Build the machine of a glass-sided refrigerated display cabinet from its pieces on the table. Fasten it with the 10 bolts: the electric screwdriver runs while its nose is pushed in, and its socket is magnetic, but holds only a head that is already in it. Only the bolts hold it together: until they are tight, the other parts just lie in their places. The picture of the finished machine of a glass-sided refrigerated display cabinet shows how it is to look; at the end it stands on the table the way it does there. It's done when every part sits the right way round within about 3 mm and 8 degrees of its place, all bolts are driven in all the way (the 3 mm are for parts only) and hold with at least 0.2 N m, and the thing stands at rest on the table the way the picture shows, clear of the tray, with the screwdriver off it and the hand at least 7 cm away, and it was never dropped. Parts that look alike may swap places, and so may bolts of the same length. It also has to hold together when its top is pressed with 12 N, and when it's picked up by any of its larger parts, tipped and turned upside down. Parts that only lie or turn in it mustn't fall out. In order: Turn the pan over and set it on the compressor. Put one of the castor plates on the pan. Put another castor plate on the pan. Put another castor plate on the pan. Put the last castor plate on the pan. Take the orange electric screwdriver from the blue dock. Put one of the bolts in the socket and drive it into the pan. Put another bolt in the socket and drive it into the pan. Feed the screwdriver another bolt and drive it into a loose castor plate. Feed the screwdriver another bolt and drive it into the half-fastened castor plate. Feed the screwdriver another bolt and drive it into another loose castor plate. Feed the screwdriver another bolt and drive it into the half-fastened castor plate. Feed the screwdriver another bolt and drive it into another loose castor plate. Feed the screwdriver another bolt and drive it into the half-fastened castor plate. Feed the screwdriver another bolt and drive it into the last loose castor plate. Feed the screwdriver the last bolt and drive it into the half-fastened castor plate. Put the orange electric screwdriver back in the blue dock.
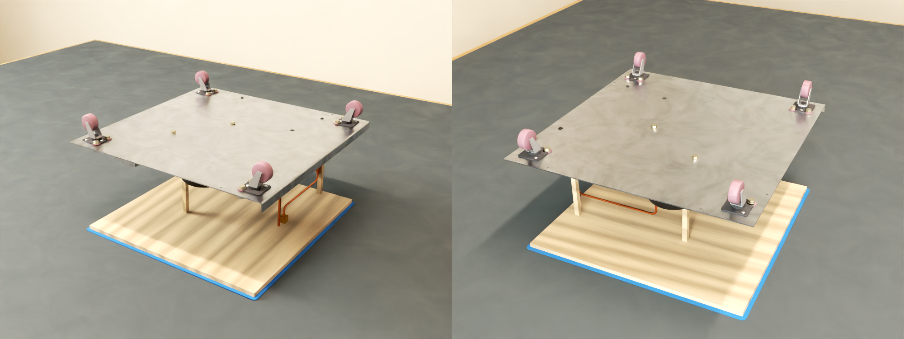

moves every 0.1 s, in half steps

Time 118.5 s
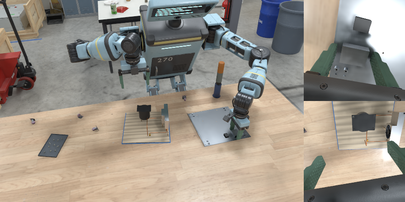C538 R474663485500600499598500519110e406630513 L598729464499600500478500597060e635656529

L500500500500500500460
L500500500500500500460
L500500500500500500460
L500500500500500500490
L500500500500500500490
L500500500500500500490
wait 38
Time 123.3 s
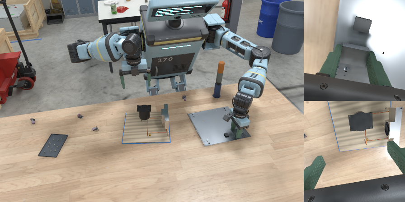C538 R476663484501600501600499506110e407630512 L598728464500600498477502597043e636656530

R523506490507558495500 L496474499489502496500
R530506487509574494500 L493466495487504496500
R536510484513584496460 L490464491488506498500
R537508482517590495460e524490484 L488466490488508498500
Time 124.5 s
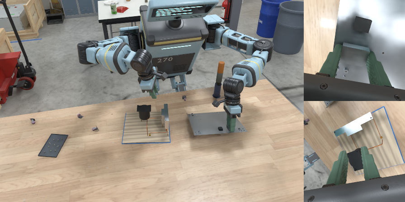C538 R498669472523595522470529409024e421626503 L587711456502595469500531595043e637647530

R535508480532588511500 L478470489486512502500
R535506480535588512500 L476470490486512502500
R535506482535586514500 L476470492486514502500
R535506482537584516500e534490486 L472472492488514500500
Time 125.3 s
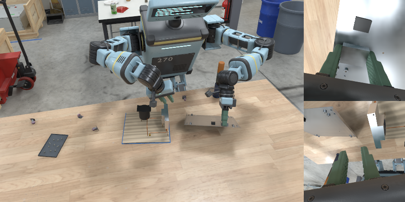C538 R514672463538585535408532522024e436624497 L576699452492586449518551584043e638644531

R535508480545580525500e545496488 L474472502487514504500
R535508480547578527500 L476474502487514504500e507494507
R535506482549576526500 L478474504487514504500
R537506480549574526500 L478472502487514504500
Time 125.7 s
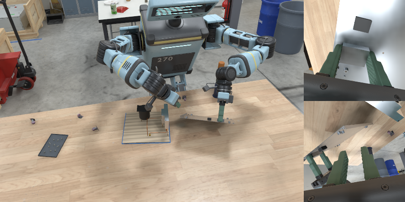C538 R522673458545580541435498576024e446623494 L571694453485579441525561575043e640642533

R535512480552572530500 L479482506488512504500
R537506480552570530500 L481478505488512504500
R537506482554570532500 L485478507489512506500
R535508482554566532500 L487482504491510506500
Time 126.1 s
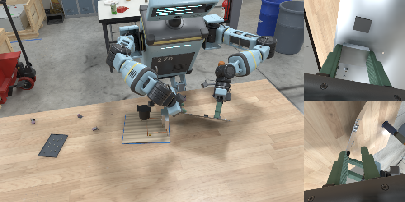C538 R530675454550573546485454588024e457627492 L568690454477573436530568567043e642643535

R534508484550558530500 L488486504494508503500
R531512491543548525500 L492490503496504503500
R528512497532536519500 L496492503498502502500
R523514502521524515500
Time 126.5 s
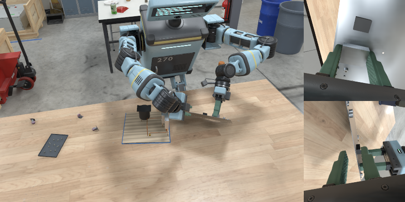C538 R536677452554568550521432570024e467632491 L566689454474571435531570564043e643644535

R519512505512514508500
R511508506
R505504505
R500502502500500500500
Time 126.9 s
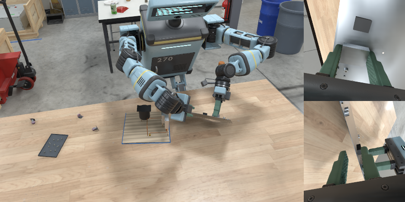C538 R539679453554568550526430567024e468633491 L566689454474571434531570564043e643644535

R500500502
hold
hold
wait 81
R502502502
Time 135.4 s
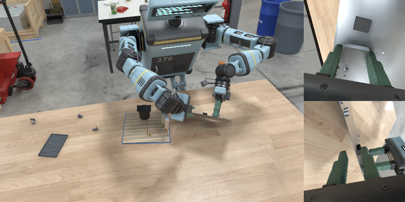C538 R539679453554567550526430566024e468633491 L566689454474571434531570564043e643644535

R505506503
R512512508500498498500
R519520515
R522526521
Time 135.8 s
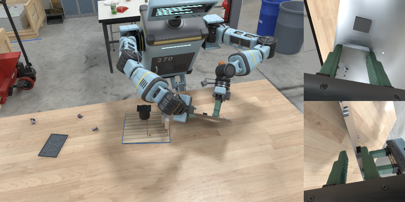C538 R542683456554567551525430567024e469634490 L566689454474571434531570564043e643644535

R522530525
R523532527
R524532524
R522528521
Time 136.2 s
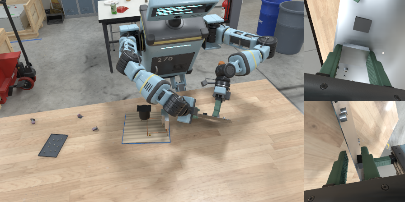C538 R547689461554567551525430567024e468635490 L566689454474571434531570564043e643644535

R519522519500498500500
R512514512
R507508507
R503504504
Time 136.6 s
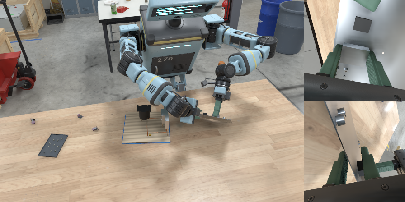C538 R549692463554567551524430567024e469636490 L566689454474571434531570564043e643644535

hold
hold
R500498500500500500476
hold
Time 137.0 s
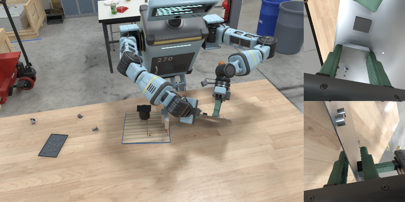C538 R549692463554567551524430567015e469636490 L566689454474571434531570564043e643644535

hold
R500500500
L500498500500500500500
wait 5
R500500500500500500500
hold
hold
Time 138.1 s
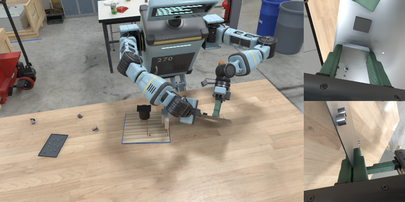C538 R549692463554567551524430567001e469636490 L566689454474571434531570564043e643644535

hold
R500498502 L498498502
hold
hold
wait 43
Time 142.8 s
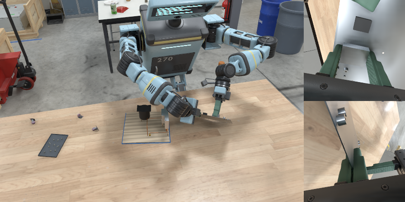C538 R549692463554567551524430567001e469636490 L566689454474571434531571564043e643644535

L500500500500500500517
hold
hold
hold
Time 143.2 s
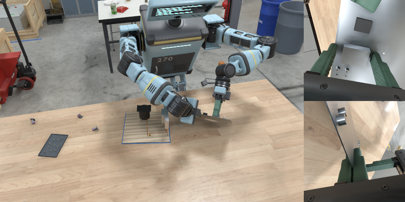C538 R550693463554567551525430567001e470636490 L566689454474571434531571563060e643644535

hold
L501498504
L503496506
L506490509
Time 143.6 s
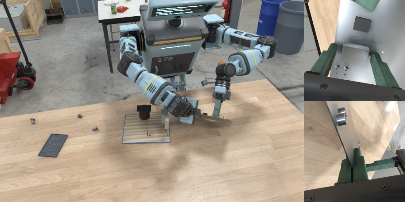C538 R549693463554567551525430567001e470636490 L567688455474571434531571564060e643644536

R500496500 L507484515
R500492500 L507480519
R500486500 L512476522502500498500
R498476498 L521474527506500497500
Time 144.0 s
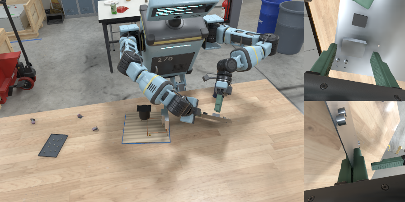C538 R549691463553568551525430567001e470636490 L569684459475572435532570564060e646641538

R496468499 L526474532508500497500
R492454499500498498500 L532476535510500496500e521474529
R488444502498496498500 L538478534512500496500
R484432501496494501500 L544482533515500495500
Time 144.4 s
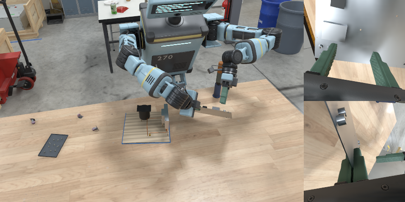C538 R547681463552569550524432569001e469629491 L577679466477577440533564569060e650636545

R477436506496492503500 L549492538519500493500
R472420505494490503500 L553484536519500493500
R464420504494488503500 L550484534519500493500
R458422503492486503500 L552484532517500493500
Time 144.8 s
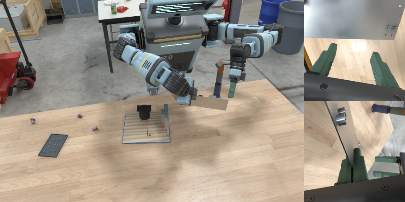C538 R541666464544574551521436574001e466620493 L588676474481585452537552577060e655633551

R450430502491484506500e491462520 L552486534517500493500
R443436501487480508500 L550486534519500493500e513488528
R437442500483476509500 L551484536519500493500
R428444496481474509500 L550476534517500493500
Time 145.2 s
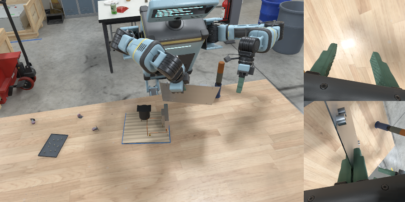C538 R530654464532581549514445582001e464612497 L598673480485591462539541583060e658631557

R419458489479472510500 L549484536519500493500
R414466482477468510500 L553486536519500493500
R413466478476468512500e470478513 L553486536519500493500
R419464475473468511500 L552486534519500493500
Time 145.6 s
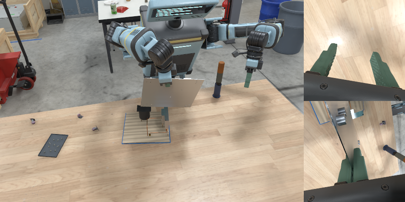C538 R509645460511592537496464593001e459605501 L610669489490597477541525588060e660630562

R420462471473468509500 L552484532517500493500
R422462468473468509500 L552484532517498493500
R425464464471468509500 L550484532519498493500
R431470461469470507500 L546486531517500493500
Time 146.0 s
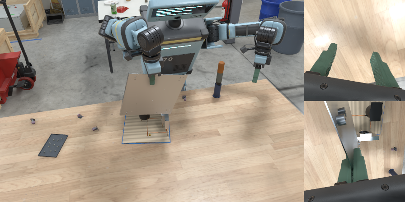C538 R493638453497599516475484595001e452600505 L621666495495599490541512590060e662630566

R436478456468470505500e456494514 L543488529515500493500e502490512
R444490455468470503500 L537490526513500494500
R449502452468470501500e442512508 L528490520511500494500
R458516454469470497500e431530501 L518492513508500497500
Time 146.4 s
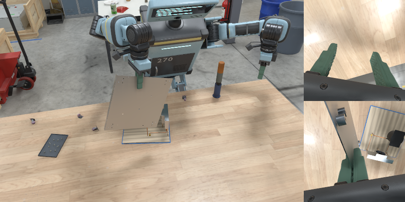C538 R481637443493599489453506588001e441599508 L628663500499600498542502591060e662628568

R466528457470470493500e424546496 L512496508506500499500
R476540464474470488500e424558496 L507498505
R487546468475470484500
R496548476477472482500
